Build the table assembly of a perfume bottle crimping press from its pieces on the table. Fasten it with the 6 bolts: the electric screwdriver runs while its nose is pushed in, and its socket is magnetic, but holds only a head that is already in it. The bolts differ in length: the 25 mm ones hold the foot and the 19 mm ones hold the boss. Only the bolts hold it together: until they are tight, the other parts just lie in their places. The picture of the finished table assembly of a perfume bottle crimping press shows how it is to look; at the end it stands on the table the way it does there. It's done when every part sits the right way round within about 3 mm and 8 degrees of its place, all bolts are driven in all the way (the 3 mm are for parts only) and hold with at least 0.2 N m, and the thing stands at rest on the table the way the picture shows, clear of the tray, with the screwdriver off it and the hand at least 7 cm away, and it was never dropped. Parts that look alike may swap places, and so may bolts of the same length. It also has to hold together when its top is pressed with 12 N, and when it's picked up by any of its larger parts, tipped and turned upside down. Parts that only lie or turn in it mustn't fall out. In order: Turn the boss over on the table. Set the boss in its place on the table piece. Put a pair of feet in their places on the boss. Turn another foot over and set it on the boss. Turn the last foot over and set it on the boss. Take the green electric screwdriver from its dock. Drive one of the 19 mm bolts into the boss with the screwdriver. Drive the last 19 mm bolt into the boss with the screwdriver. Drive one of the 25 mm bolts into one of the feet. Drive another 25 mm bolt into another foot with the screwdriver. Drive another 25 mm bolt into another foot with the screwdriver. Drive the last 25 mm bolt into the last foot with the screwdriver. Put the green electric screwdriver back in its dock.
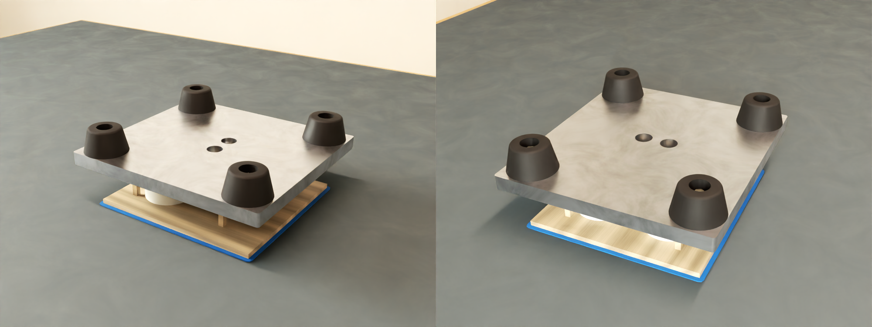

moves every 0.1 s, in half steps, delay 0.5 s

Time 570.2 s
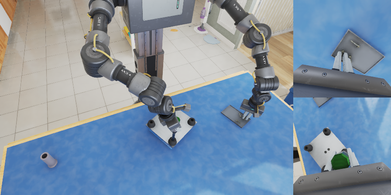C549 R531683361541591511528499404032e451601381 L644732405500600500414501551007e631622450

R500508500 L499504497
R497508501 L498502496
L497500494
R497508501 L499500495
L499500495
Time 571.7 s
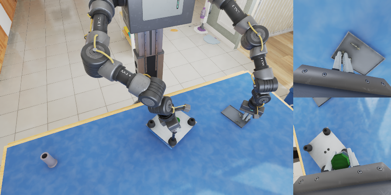C549 R531684361541591511528499404032e452602381 L643733404500600500414500551008e628623449

hold
hold
hold
R497506501
hold
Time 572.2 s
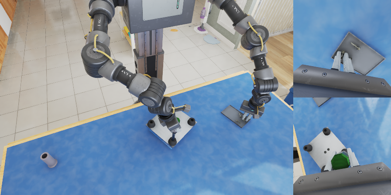C549 R531684361541591512528500404032e452602381 L643733404500600500414501551004e628623449

R497508501
hold
hold
R500506500
hold
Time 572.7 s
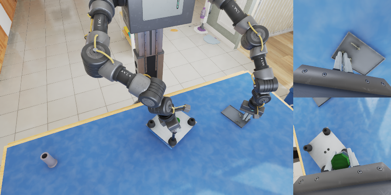C549 R531684361541591511528500404032e452602381 L643733404500600500414501551004e628623449

hold
R497508501
hold
R497510501
hold
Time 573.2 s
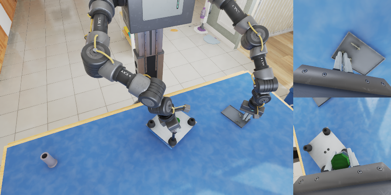C549 R531685361541591511528500404032e452602381 L643733404500600500414501551004e628623449

hold
hold
hold
hold
hold
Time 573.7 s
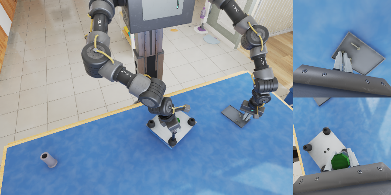C549 R531685361541591512528500404032e452602381 L643733404500600500414501551004e628623449

hold
hold
hold
hold
hold
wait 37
